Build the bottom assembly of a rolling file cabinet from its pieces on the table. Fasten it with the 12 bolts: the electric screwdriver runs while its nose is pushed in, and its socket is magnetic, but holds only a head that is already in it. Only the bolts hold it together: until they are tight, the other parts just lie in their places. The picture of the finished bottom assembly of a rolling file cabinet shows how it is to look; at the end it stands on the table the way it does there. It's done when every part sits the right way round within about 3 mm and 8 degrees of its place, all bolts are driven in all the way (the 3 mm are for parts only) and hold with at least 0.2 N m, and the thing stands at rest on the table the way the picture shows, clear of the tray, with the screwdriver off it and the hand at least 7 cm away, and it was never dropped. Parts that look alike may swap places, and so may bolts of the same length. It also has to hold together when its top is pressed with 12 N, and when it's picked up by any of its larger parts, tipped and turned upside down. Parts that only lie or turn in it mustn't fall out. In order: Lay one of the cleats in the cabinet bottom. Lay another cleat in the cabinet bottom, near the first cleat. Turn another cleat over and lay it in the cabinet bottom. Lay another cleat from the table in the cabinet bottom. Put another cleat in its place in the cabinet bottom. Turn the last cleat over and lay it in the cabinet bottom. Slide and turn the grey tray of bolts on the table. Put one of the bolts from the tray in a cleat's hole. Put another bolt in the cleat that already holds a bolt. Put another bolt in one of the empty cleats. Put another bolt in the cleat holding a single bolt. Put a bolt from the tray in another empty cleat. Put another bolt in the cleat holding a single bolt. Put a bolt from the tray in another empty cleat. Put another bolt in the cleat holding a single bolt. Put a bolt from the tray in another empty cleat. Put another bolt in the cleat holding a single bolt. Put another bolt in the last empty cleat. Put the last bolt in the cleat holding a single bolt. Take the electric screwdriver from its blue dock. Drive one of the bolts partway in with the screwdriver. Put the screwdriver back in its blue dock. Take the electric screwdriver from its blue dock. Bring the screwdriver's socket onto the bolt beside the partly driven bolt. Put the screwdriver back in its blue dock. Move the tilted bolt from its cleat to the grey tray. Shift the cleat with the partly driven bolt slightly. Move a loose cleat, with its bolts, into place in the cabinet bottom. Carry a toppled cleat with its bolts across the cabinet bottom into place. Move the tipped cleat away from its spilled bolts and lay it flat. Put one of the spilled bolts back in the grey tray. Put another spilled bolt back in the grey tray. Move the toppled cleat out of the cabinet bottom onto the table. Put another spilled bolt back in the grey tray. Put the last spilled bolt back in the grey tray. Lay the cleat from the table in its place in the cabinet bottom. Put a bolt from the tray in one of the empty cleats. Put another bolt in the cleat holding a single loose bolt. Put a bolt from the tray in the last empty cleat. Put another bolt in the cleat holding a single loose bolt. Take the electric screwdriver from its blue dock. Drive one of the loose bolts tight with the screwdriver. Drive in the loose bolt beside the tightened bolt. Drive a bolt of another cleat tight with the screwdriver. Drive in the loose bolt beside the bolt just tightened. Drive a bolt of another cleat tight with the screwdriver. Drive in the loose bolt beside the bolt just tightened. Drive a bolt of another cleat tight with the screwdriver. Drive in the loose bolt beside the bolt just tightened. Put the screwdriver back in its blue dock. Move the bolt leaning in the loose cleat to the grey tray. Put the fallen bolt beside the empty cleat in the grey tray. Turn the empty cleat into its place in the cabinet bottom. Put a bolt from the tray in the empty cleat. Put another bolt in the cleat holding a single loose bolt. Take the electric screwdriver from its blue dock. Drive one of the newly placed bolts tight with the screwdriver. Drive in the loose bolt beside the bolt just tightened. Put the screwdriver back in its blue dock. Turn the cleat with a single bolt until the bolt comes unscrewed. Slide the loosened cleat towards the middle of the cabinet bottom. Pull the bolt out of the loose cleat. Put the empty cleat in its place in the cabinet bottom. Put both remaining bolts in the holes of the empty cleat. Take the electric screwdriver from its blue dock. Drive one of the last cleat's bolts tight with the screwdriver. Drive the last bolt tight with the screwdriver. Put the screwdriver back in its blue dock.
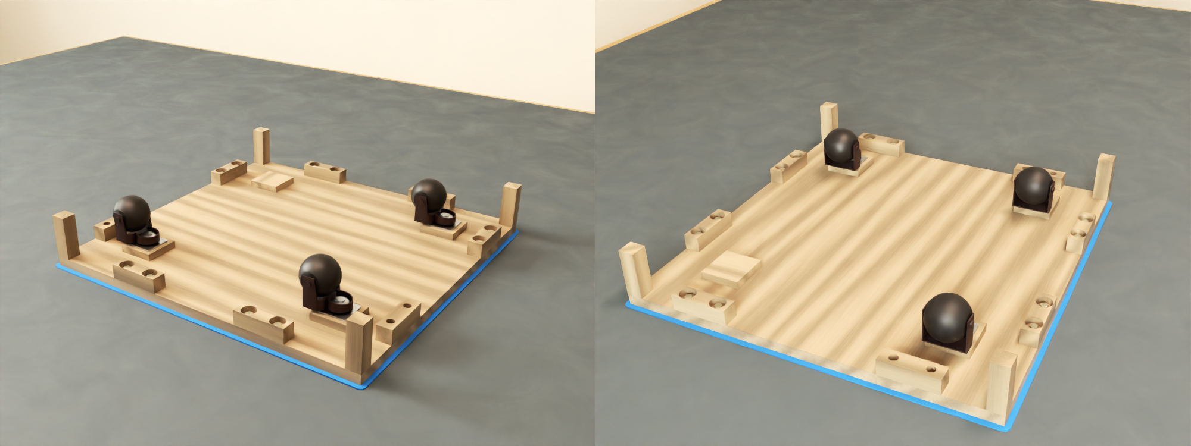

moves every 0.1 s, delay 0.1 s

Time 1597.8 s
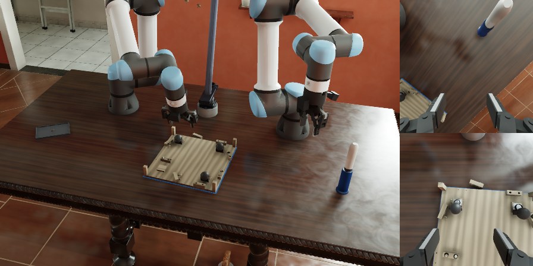C534 R483733609510592537597500474080 L595697547500600501542501409062

R500501501502500500500
hold
R500500500
hold
hold
hold
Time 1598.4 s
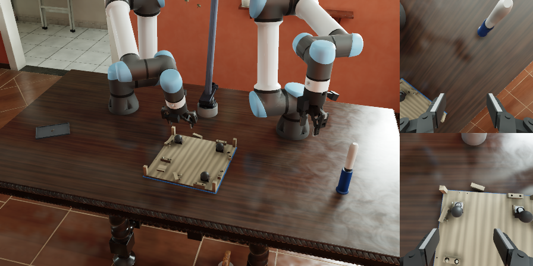C534 R482733609510591539597501474080 L595697547500600501542501409062

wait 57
R499500499
R497503497498501500500
R494508493495502501482
R488515486492503502500
R482522479488504504500
R478529474485505505500
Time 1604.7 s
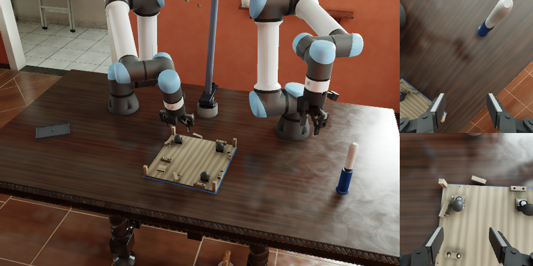C534 R478738604509595531596500471062 L595697547500600501542501409062

R476533472483505505500
R478533474483505505500
R483529478485504505500
R488521485489503504500
R493513491493502503500
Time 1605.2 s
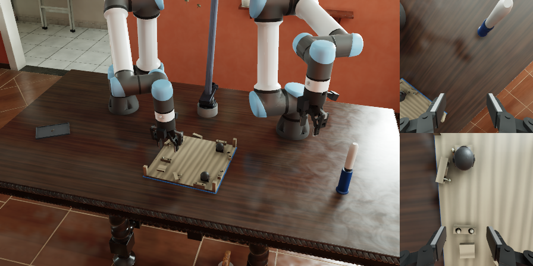C534 R468754591502600505593500463062 L595697547500600501542501409062

R497506495496501502500
hold
hold
hold
hold
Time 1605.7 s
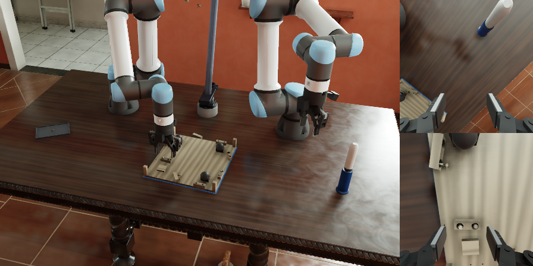C534 R466756590500600500592500462062 L595697547500600501542501409062

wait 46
R500503500
R500506500
R500509500500501500500
R501509499
R501509500
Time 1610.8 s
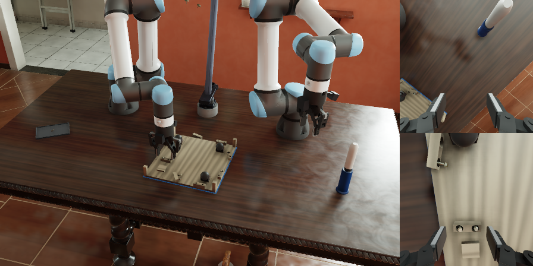C534 R466759589500600500592500461062 L595697547500600501542501409062

R500508500
R500506500
R500504500
hold
hold
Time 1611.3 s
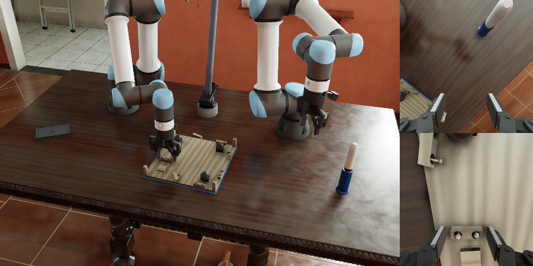C534 R467762589500600500592500461062 L595697547500600501542501409062

R500500500499500500472
hold
R500500500500500500500
hold
hold
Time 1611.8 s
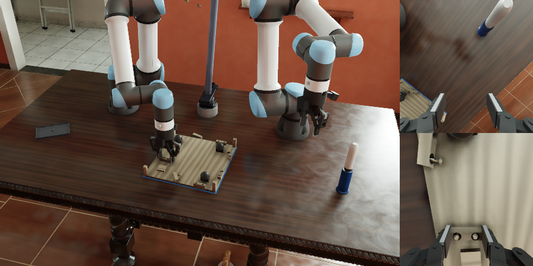C534 R467762589500600499592500461045 L595697547500600501542501409062

hold
hold
hold
hold
hold
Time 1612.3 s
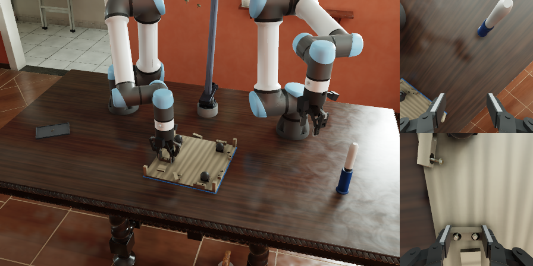C534 R467762589500600499592500461045 L595697547500600501542501409062

hold
hold
hold
hold
hold
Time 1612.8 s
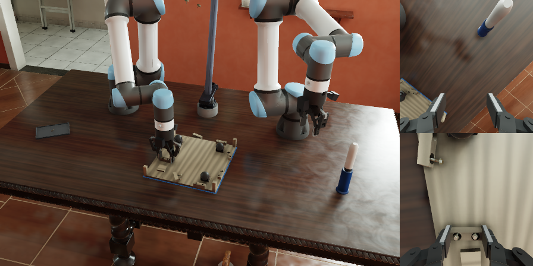C534 R467762589500600499592500461045 L595697547500600501542501409062

hold
hold
hold
hold
hold
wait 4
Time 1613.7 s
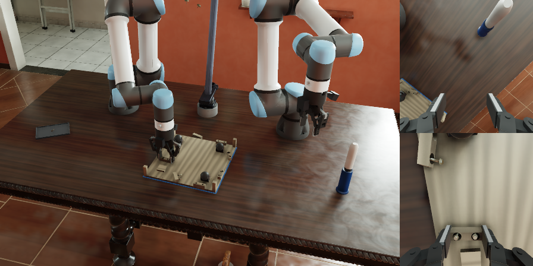C534 R467762589500600499592500461045 L595697547500600501542501409062

hold
hold
hold
hold
hold
hold
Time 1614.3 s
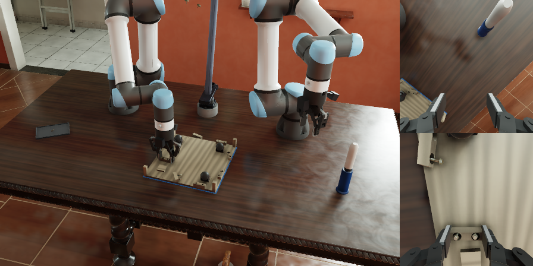C534 R467762589500600499592500461045 L595697547500600501542501409062

hold
hold
hold
hold
hold
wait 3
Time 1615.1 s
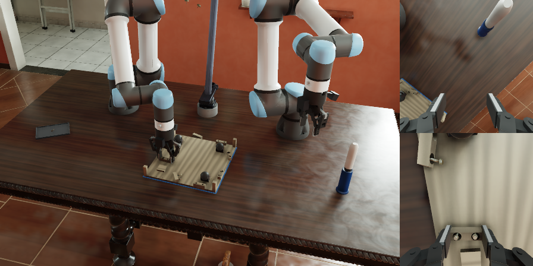C534 R467762589500600499592500461045 L595697547500600501542501409062

hold
hold
hold
hold
hold
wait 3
